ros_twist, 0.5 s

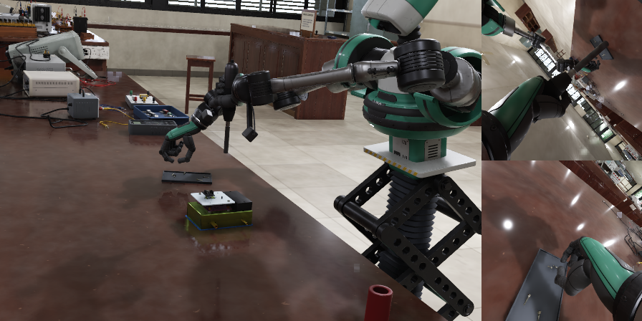R 614 -301 41, 4 4 -100, 92 -38 2, 1, tips 18 35 107, 18 59 108, 6 43 74, -10 40 66, -21 39 60. L 632 1 301, 65 -75 -10, 76 63 19, 0, tips 36 -63 103, 20 -36 70, 5 -35 70, -8 -30 67, -21 -29 65. Base. Camera 1105 1400 540, -37 -89 -26, -93 36 8

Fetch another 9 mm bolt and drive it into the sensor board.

right_twist: {linear: {x: 0.005, y: 0.001, z: -0.033}, angular: {x: 0.00, y: 0.00, z: 0.02}}
right_gripper: {position: 0.001}
right_thumb: {thumb_x: 0.000, thumb_y: 0.000, thumb_z: 0.000}
right_index: {index_x: 0.000, index_y: 0.000, index_z: 0.000}
right_middle: {middle_x: 0.000, middle_y: 0.000, middle_z: 0.000}
right_ring: {ring_x: 0.000, ring_y: 0.000, ring_z: 0.000}
right_little: {little_x: 0.000, little_y: 0.000, little_z: 0.000}
left_twist: {linear: {x: 0.000, y: 0.000, z: 0.000}, angular: {x: 0.00, y: 0.00, z: 0.00}}
left_gripper: {position: 0.000}
left_thumb: {thumb_x: 0.000, thumb_y: 0.000, thumb_z: 0.000}
left_index: {index_x: 0.000, index_y: 0.000, index_z: 0.000}
left_middle: {middle_x: 0.000, middle_y: 0.000, middle_z: 0.000}
left_ring: {ring_x: -0.001, ring_y: 0.000, ring_z: 0.002}
left_little: {little_x: -0.002, little_y: 0.000, little_z: 0.002}
cmd_vel: {linear: {x: 0.000, y: 0.000}, angular: {z: 0.000}}
